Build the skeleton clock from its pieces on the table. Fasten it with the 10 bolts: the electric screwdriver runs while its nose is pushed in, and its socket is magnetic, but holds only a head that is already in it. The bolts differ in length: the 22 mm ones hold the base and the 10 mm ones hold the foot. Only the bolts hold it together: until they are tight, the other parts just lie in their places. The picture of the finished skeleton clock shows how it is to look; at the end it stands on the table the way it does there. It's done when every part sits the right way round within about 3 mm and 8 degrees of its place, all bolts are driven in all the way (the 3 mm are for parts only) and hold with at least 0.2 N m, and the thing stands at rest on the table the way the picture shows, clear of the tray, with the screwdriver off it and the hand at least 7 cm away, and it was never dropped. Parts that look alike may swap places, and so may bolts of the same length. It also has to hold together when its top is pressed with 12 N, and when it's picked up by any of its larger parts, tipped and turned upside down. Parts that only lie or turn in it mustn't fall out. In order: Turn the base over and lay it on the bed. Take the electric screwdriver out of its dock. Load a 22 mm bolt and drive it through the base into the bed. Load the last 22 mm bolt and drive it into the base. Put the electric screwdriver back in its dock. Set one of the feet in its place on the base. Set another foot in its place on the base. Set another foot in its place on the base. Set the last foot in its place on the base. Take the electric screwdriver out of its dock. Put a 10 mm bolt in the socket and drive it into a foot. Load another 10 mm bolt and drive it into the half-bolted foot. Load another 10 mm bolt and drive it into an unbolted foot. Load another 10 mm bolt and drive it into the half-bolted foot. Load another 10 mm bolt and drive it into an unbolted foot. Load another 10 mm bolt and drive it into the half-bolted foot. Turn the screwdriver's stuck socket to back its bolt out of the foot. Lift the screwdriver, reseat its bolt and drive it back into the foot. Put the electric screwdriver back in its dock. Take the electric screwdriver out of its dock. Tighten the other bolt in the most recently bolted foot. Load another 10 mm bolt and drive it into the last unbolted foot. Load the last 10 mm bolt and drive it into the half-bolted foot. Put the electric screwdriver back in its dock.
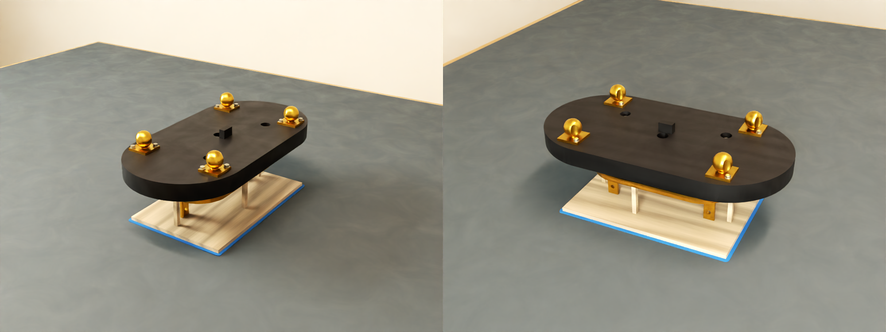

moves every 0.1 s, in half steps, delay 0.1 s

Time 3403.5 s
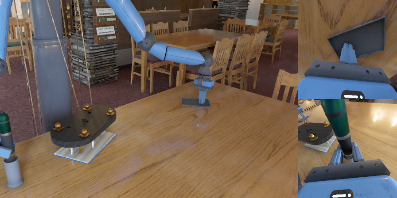C523 R404611422592539507508500400030e359568495 L579639588500600499420501559002e502559589

hold
hold
hold
hold
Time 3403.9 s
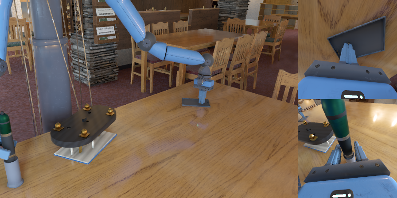C523 R404611422592539507508500400049e359568495 L579639588500600499420501559002e502559589

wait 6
R500498500500500500506
hold
hold
hold
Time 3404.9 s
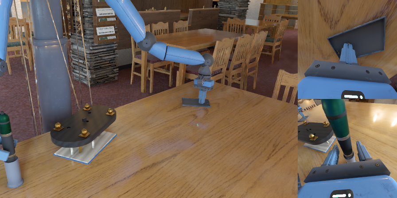C523 R404610422592539507508500400058e359568495 L579639588500600499420501559002e502559589

R494500499500500502500
R476498500501500506500
R459496498499500508500
R451498497499500508500
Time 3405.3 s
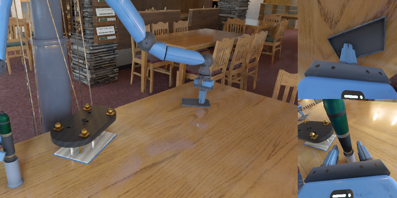C523 R400610422591541507508500400058e358568495 L579639588500600499420501559002e502559589

R453498497499500508500
R461496498499500508500
R474496500499500506500
R490498500501500504500
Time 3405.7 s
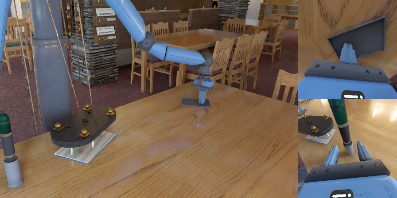C523 R390610421588547506507500400058e355567494 L579639588500600499420501559002e502559589

R500500500
hold
hold
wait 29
R504500501
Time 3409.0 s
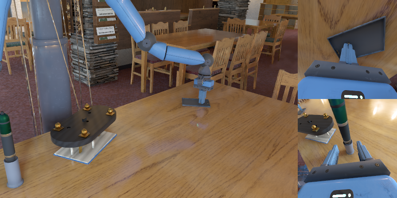C523 R390610421588548507508500400058e355567494 L579639588500600499420501559002e502559589

R518504501
R531508501
R537512502
R539510502500500500493
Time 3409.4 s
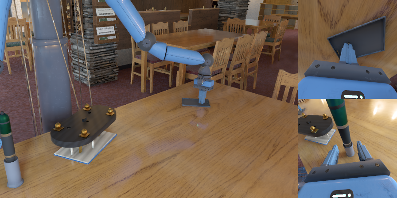C523 R394611421588548507508500400058e356568494 L579639588500600499420501559002e502559589

R537506502
R531502501500500498486
R527500502
R521498503
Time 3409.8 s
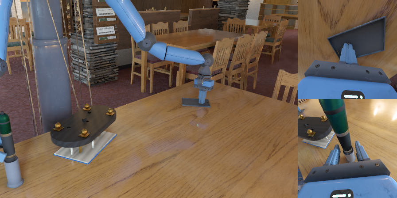C523 R402612422588547507508500400043e359568495 L579639588500600499420501559002e502559589

R512498502
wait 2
R500500500500500500460
R500500500500500500460
R500500500500500500460
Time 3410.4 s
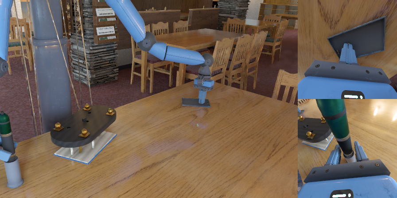C523 R404612422588547507508500400044e360568496 L579639588500600499420501559002e502559589

hold
hold
R500498498498500502470
hold
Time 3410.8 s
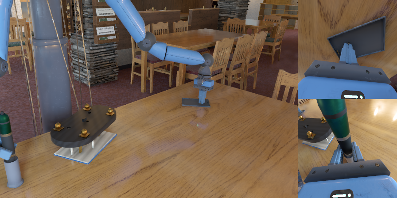C523 R404612422588547507508500400030e359568496 L579639588500600499420501559002e502559589

R500498498
hold
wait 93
R500490498
R500478498
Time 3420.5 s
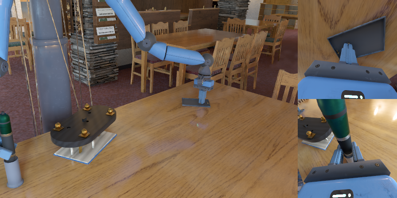C523 R404612422588548507508500400030e360568496 L579639588500600499420501559002e502559589

R500462502
R501450506
R503434504
R506420501
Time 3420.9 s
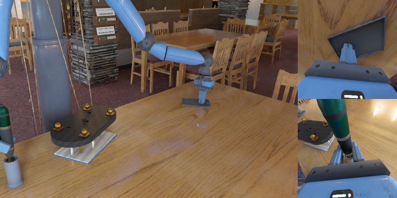C523 R404605422587548507508500400030e360569498 L579639588500600499420501559002e502559589

R515420506
R524432514
R547450529502498498500
R571468544502496498500
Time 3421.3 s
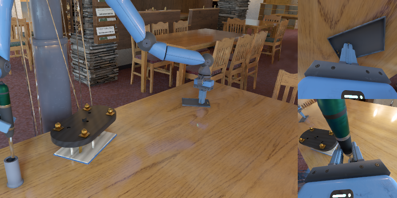C523 R407589424587548506508500400030e361570499 L579639588500600499420501559002e502559589

R585476550500494498500
R585476552500494498500
R583478552500496498500
R583482552500496498500
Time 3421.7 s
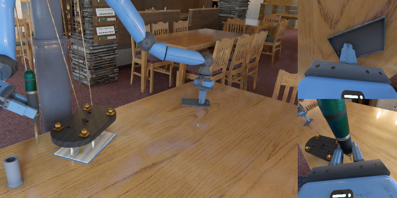C523 R424583434587548510511500401030e365572506 L579639588500600499420501559002e502559589

R587482551500496498500
R588480549500496498500
R580480546500494498500
R569484542
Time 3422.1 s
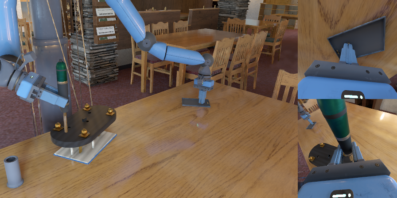C523 R442579445587547512514500401030e368573511 L579639588500600499420501559002e502559589

R553494530500498500500
R535506519500498500500
R517518507
R506524501
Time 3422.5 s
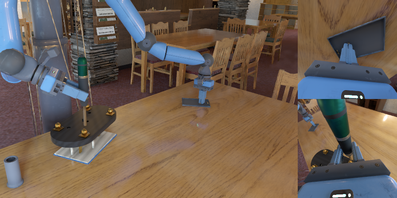C523 R454578452587547515517500401030e370573513 L579639588500600499420501559002e502559589

R502518498
R500508500
hold
hold
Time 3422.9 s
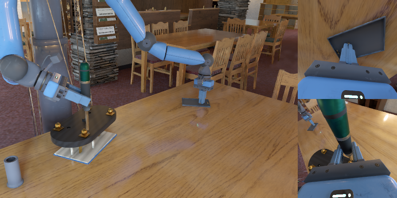C523 R455582452587547515517500401030e370573513 L579639588500600499420501559002e502559589

hold
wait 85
R500498502
R502496510
R502496516
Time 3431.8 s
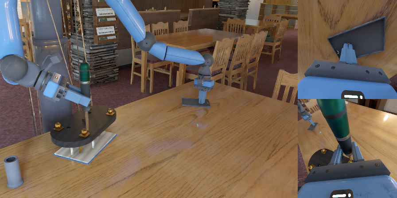C523 R455582453587547515517500401030e370573514 L579639588500600499420501559002e502559589

R502502514
R502508510
R501510504
R502510502
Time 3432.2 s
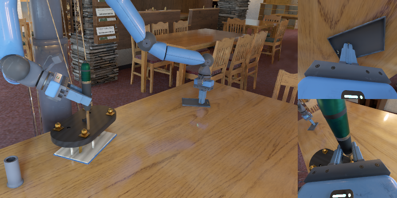C523 R455583455587547515517500401030e369573516 L579639588500600499420501559002e502559589

R502508500
R500506500
R498504500
R498504502
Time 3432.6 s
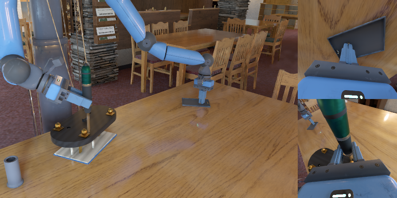C523 R456585455587547515517500401030e369573516 L579639588500600499420501559002e502559589

R500502502
hold
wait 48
R500500500
hold
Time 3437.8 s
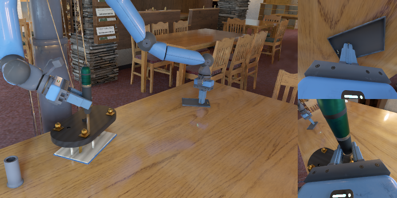C523 R455586455587547515517500401030e368573516 L579639588500600499420501559002e502559589

R500500500
hold
R500500500
R500502500
R500502502
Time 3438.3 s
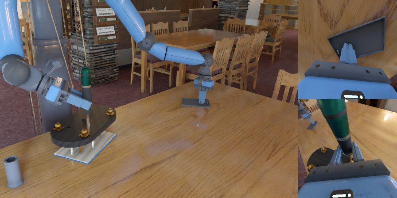C523 R455587455587547515517500401030e368573516 L579639588500600499420501559002e502559589

R500502502
hold
R500500500
hold
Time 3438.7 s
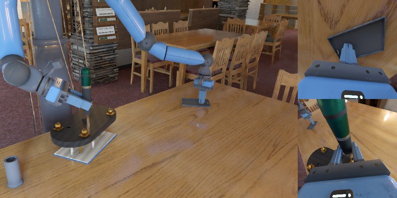C523 R455587455587547515517500401030e368573517 L579639588500600499420501559002e502559589

hold
hold
hold
hold
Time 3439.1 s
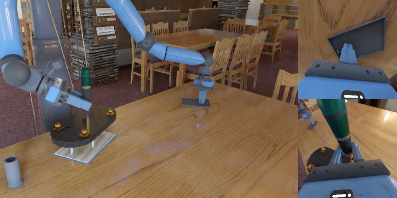C523 R455587455587547515517500401030e368573517 L579639588500600499420501559002e502559589

hold
hold
hold
hold
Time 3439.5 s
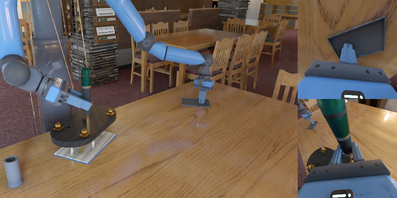C523 R455587455587547515517500401030e368573517 L579639588500600499420501559002e502559589

hold
hold
hold
hold
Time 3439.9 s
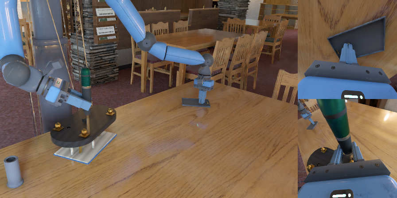C523 R455587455587547515517500401030e368573517 L579639588500600499420501559002e502559589

hold
hold
R500502500
R500506500
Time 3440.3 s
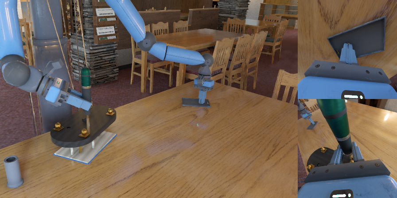C523 R455587455587547515517500401030e368573517 L579639588500600499420501559002e502559589

R500510500500500500500
hold
R500508500
R502508500
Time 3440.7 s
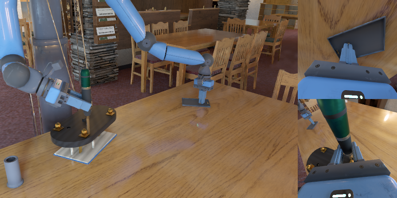C523 R455588455587546515517500401030e368573517 L579639588500600499420501559002e502559589

R502510500
R502510500
R500510500
R502512500
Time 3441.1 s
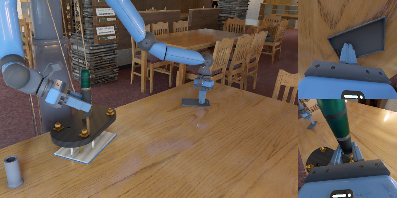C523 R455589455587546515517500401030e368573517 L579639588500600499420501559002e502559589

R502512500
R502512500
R502514500
hold
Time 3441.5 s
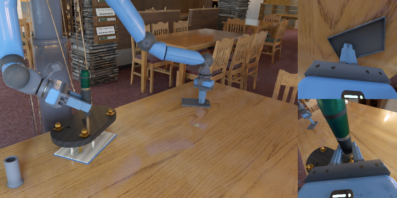C523 R455589455588546515517500401030e368573517 L579639588500600498420501559002e502559589

hold
hold
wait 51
R502506500
R502500500
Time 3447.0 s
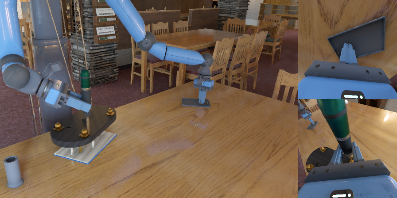C523 R455589455588546515517500401030e368573517 L579639588500600498420501559002e502559589

R502494500
R502492500
R500492502
R500488502
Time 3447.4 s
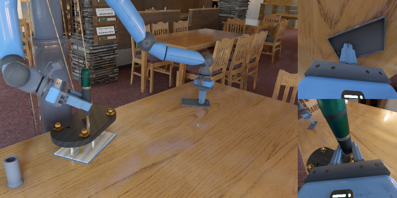C523 R455588455587547515517500401030e368573517 L579639588500600499419501559002e502559589

R500486502
hold
R500498500
hold
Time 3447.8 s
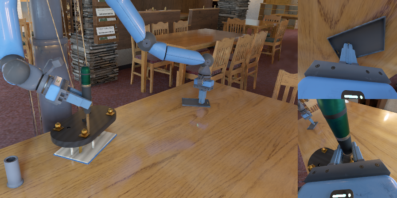C523 R455586455587547515517500401030e368573517 L579639588500600499420501559002e502559589

hold
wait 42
R500496500 L497496496498500500500
R500488500 L491482493496500501500
R500480502 L479468479490502503500
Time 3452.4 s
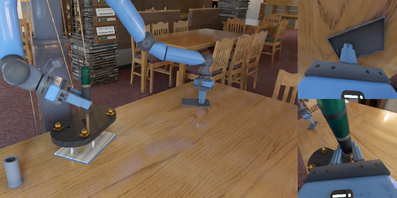C523 R455586455587547515517500401030e368573516 L578639588500600498420501559002e501559589

R498476502 L455466456483504507500
R499472504 L436468439477506508500
R497468509 L427468434473506510500
R497466519 L425468435473506510500
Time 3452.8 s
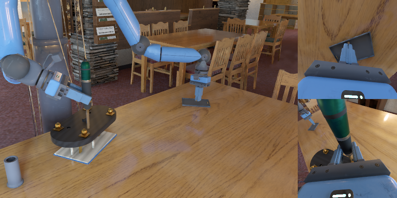C523 R455581456587547515517500401030e369573516 L570632579496599487421505561002e492564588

R495466533 L421470431474508512500
R493466544 L418470430474508514500
R491466546 L419470432474508514500
R491466548502498498500 L417470434476508514500
